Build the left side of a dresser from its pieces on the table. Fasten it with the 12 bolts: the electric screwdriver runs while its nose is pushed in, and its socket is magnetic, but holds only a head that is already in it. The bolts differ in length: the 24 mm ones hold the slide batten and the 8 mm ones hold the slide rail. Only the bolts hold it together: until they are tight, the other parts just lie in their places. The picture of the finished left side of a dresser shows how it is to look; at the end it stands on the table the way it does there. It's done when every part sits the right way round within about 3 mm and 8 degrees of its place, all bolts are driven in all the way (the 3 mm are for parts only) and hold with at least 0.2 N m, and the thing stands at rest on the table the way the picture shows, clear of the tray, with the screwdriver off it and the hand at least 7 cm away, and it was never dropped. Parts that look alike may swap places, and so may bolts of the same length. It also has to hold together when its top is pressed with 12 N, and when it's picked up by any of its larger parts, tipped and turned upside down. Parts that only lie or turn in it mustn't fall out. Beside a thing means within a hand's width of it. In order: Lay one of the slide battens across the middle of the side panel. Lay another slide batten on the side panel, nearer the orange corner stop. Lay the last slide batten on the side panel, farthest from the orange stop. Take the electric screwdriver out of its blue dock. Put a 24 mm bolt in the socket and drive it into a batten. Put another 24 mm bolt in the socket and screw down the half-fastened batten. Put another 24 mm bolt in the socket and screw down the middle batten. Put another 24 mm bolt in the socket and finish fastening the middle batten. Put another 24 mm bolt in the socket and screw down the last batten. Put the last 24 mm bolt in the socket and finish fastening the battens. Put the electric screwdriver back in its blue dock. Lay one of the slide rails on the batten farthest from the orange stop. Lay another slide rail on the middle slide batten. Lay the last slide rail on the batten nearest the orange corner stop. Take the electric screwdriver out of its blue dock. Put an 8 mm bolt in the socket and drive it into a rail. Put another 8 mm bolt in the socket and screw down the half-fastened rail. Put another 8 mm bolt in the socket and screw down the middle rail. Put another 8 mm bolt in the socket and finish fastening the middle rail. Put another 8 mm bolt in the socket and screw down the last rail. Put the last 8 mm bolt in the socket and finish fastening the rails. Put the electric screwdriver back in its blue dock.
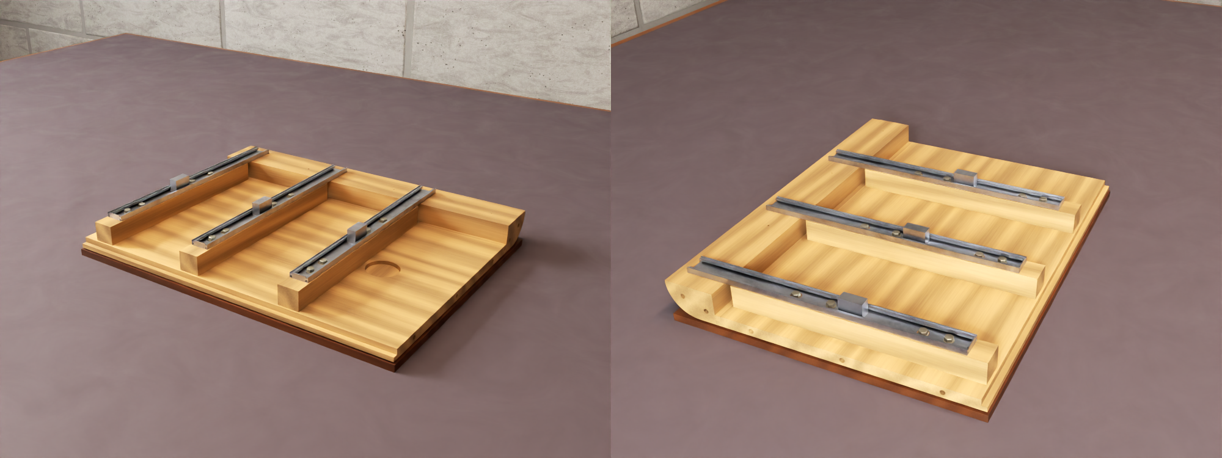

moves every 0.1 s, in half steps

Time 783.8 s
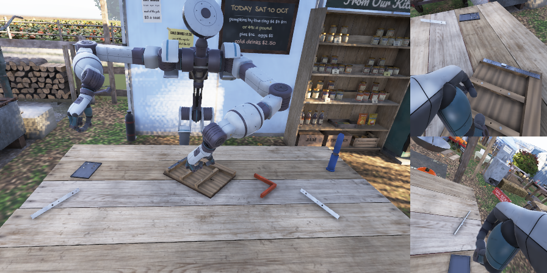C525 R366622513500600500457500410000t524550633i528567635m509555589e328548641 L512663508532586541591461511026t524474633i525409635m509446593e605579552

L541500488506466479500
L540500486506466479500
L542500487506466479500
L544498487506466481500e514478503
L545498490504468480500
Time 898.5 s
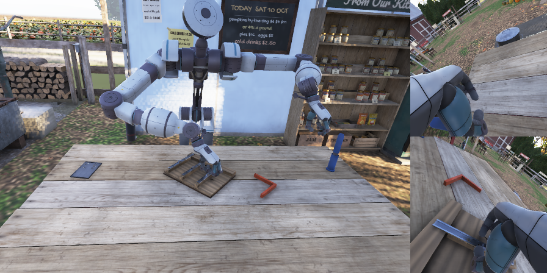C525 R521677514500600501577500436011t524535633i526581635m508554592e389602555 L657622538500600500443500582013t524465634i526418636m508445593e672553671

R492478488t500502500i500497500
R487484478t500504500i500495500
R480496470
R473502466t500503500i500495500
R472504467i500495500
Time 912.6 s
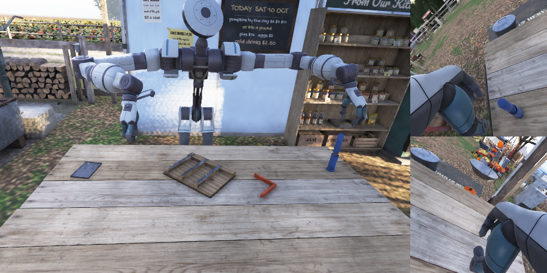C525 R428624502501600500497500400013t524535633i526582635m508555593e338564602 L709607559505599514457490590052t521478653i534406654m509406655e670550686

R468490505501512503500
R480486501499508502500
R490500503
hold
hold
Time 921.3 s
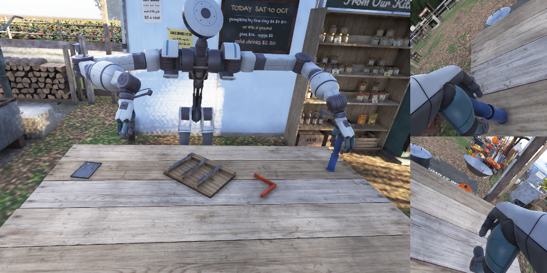C525 R422622502500600500491500400013t524535633i526582635m508555593e336563604 L702648551504599514458489590052t521478653i534406654m509406655e672552674

L500526500
R500500500 L497524501
L498516499
L498508499
hold
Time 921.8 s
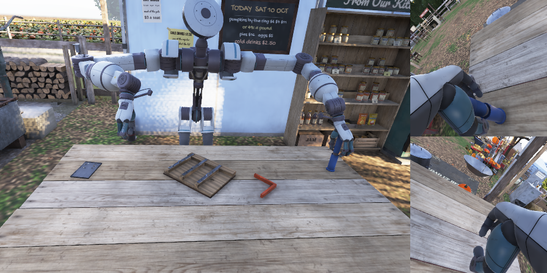C525 R423622502500600500491500400013t524535633i526582635m508555593e337563604 L702652551504599513457490590052t521478653i534406654m509406655e672553673

hold
L500500500
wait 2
L501502498
L501504498
L498506499
L497506501
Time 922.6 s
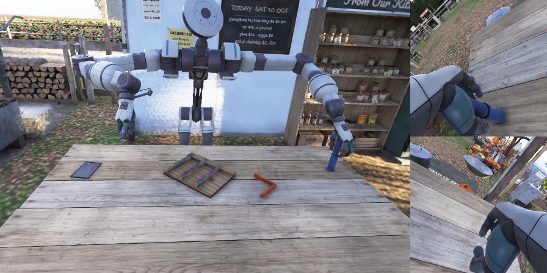C525 R423622502500600500491500400013t524535633i526582635m508555593e337563604 L701653551504599513457490590052t521478653i534406654m509406655e672553673

L499506502
L502506501
L500500500
hold
hold
hold
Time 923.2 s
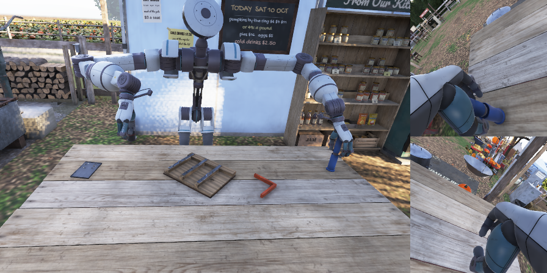C525 R423622502500600500491500400013t524535633i526582635m508555593e337563604 L701653551504599513457490590052t521478653i534406654m509406655e672553673

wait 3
L502500501t500496500i500502500m500503500
Lt500494500i500505500m500505500
Lm500505500
Lt500500499i500504500m500505500
Lt500502500i500504500m500505500
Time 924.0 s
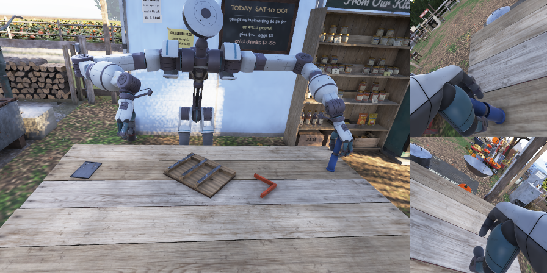C525 R423622502500600500491500400013t524535633i526582635m508555593e337563604 L701653551504599513457490590042t521473653i534411654m509411655e672553673

Li500504500m500505500
Li500504500m500505499
Li500504500m500505500
Li500504500m500505500
Li500504500m500504500
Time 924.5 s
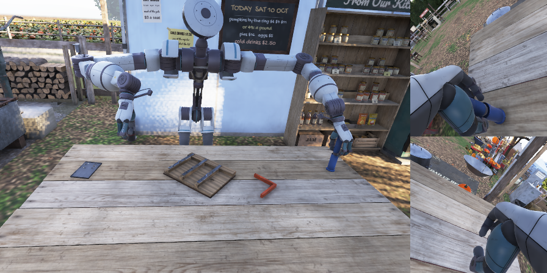C525 R423622502500600500491500400013t524535633i526582635m508555593e337563604 L701653551504599513457490590037t521476653i534417654m509420655e672553673

Li500504500m500505500
Li500504500m500505500
Li500504500m500505500
Li500505500m501500500
Li500505500
Lt500495500i500501500m500502499
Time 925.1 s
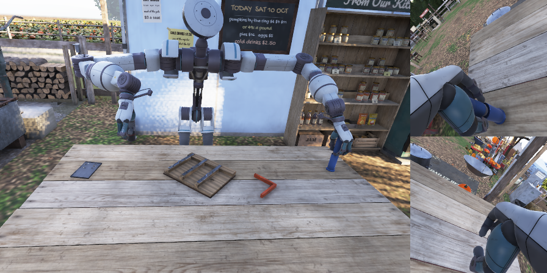C525 R423622502500600500491500400013t524535633i526582635m508555593e337563604 L701653551504599513457490590032t521476653i534423655m509423655e672553673

Lt501484497i499505498m499508497
Lt502475494i498510496m499513495
Lt502474493i498513495m499515494
Lm499514494
Lt502475493i498514495m499515493
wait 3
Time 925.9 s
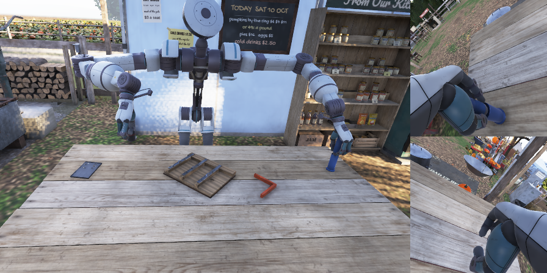C525 R423622502500600500491500400013t524535633i526582635m508555593e337563604 L702654551504599513457490590022t522468653i534425654m509426655e672553673

Lm499515494
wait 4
L500492500
L500480500
L500470500
L498462499i497513496
L500454500
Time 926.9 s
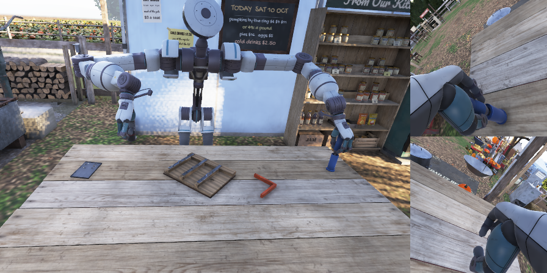C525 R423622502500600500491500400013t524535633i526582635m508555593e337563604 L701649551504599513457490590022t522469653i534425654m509426655e672552674

L501444498
L500436500
L497432501t501475493
L499432504
L501434503
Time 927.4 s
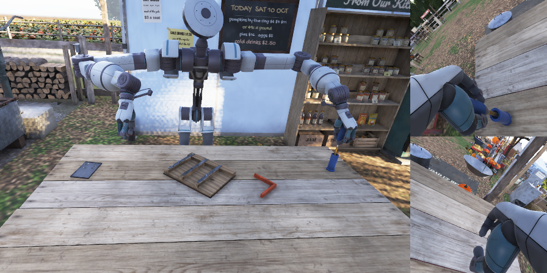C525 R423622502500600500491500400013t524535633i526582635m508555593e337563604 L701633551504599513457490590022t522469653i534425654m509427655e671550678

L500436500
L500442500e499504508
L500456500
L500468500
L500482500
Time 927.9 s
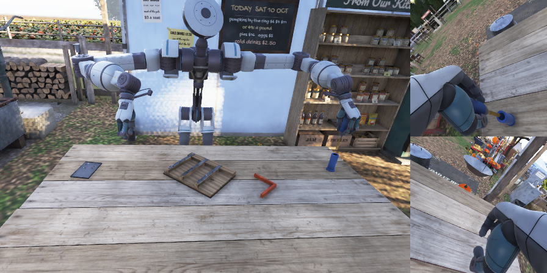C525 R423622502500600500491500400013t524535633i526582635m508555593e337563604 L702621552504599513457490590022t522469653i534425654m509427655e671550681

hold
hold
hold
Lt500475493
hold
hold
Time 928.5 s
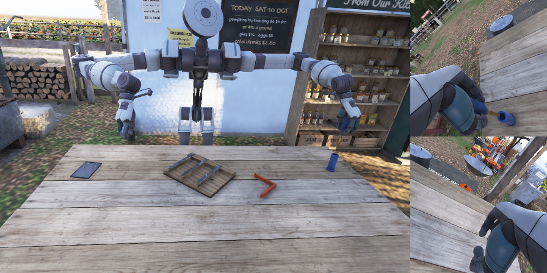C525 R423622502500600500491500400013t524535633i526582635m508555593e337563604 L702620551504599513457490590022t522469653i534425654m509427655e671550681

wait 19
Lt500475493
hold
hold
hold
hold
hold
hold
hold
hold
hold
hold
hold
hold
hold
hold
hold
hold
hold
Lm499515493
Lt500475493
hold
Rt500501500i500499500
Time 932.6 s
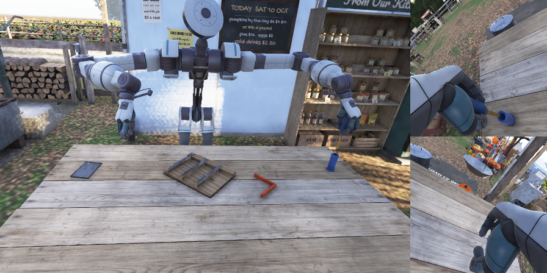C525 R423622502500600500491500400013t524535633i526582635m508555593e337563604 L702620551504599513457490590022t522469653i533425654m509426655e671550681

R495504502501498503500t500505500i501496500 L498486499
R490512504504492506500i501495500 L496470499
R483520506509486510500i501495500 L477460497500504500500
R475524509514482514500i500495500 L451460493502508501500
R470530512517480517500i500495500 L424468491502512501500
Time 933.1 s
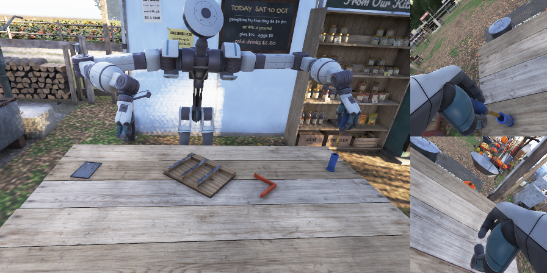C525 R419626504493600506499506400005t524540633i527576635m508555593e336563604 L697614551504599513460490591022t521469653i533425654m510426655e671550681

R467534513519476518500t499502500i500495500 L406474488501516503500
R467538513520472519500t500503500 L396478486501516503500
R465536512522472520500t500504500 L392472481501516503500e502508484
R465536512522470520500t500504500i500499500e504502489 L390474478501518503500
R465534512520470519500t500501499i500498499m500500499 L392478479501518503500e505510472
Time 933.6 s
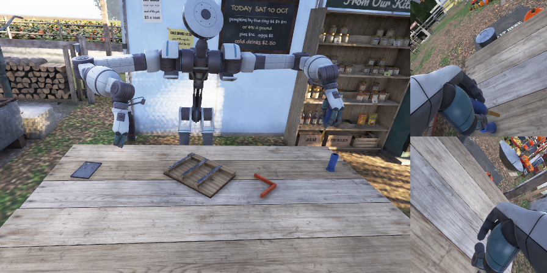C525 R410636508473594519520525405000t524543634i527571635m508555593e337565602 L671608547505599513473488596022t521469653i533425654m510427655e671550679

R464524509519470516500t501503498i501496498m500500497 L396470480501518503500
R465542516524470516500t501505497i501494497m500499496 L395478482503518503500
R464526509523470513500i501494498m500500496e506496491 L392464479501518503500m498515493
R465530512523468513500t499500502i499503502m500500499 L388472479501518503500e505506448
R465530512522468511500t499498502m500500503e504500491 L386478478501518503500
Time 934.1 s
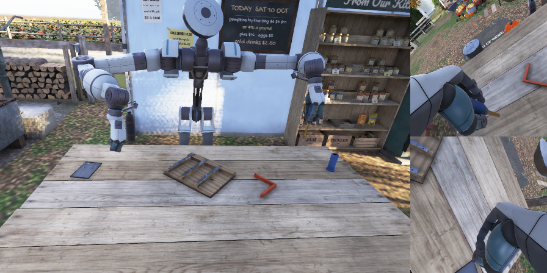C525 R401641510456586525538543418000t525548631i528566633m509554589e338565601 L647601541506599513487488598022t521469653i533425654m509427655e673550669

R469536518522468509500m500500503 L389486482503518503500
R470518512520468508500m500500503 L390472480499516502500
R470524516523466507500 L389480482501516503500
R466522515523466507500 L387484481501518503500e498504424
R465520512522468504500 L390486478499518502500
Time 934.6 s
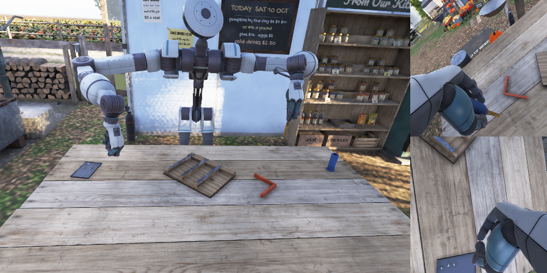C525 R391648515440576525556562446000t524546633i527571636m509554592e339566599 L615597536507599513505487599022t521469653i533425654m508427655e673554651

R466520510523468503500 L392488481500518500500
R468522511523466503500 L392492485500518500500e489506414
R471516508522466500500e503506493 L390490484499518502500
R472516510522466498500 L390492484499518502500e481502408
R473510509520466497500e504496495 L388488483499518502500
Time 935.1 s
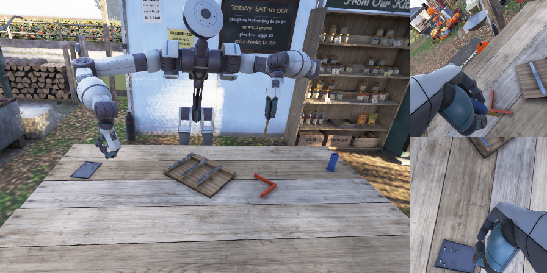C525 R382652516433571520568570478000t524546633i527571636m509554592e340567597 L587594530509599511520488597022t521469653i533425654m508427655e670554629

R473526515523466496500 L390500489502518501500e470512402
R472512506519466495500 L388484483498518499500
R471524512522466494500e503506493 L390498484500518500500
R472512506520466493500 L390484478497518501500
R474516507521468491500 L393488483500518500500
